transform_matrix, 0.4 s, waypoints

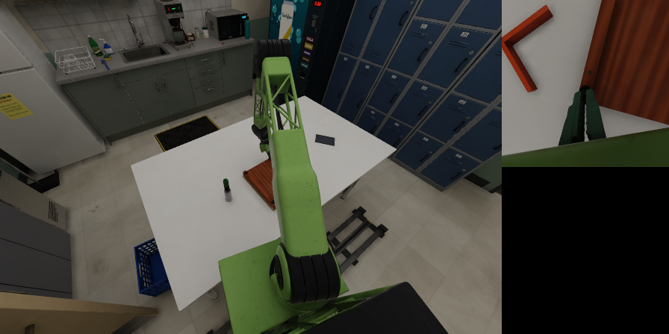R 770 -243 55, -26 -26 -93, -71 71 0, 6. Base. Head -19 50. Camera 13 169 964, 61 -21 -77, -33 -94 0
matrix: -0.658 -0.707 -0.257 0.770 -0.659 0.707 -0.256 -0.243 0.363 0.001 -0.932 0.055; gripper: 0.006
base: 0.000 0.000 0.000
head: -0.335 0.872

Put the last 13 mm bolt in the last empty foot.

matrix: -0.658 -0.707 -0.257 0.770 -0.659 0.707 -0.256 -0.243 0.363 0.001 -0.932 0.054; gripper: 0.021
head: -0.333 0.872
